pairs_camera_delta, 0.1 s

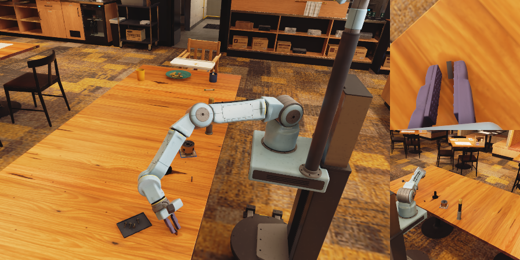R -81 369 1078, 47 88 -3, -68 34 -65, 16. Base. Camera 881, 4 -87 -49

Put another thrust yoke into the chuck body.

position x=+2 y=+0 z=-4 rotation rx=+6.5 ry=-2.6 rz=+6.2
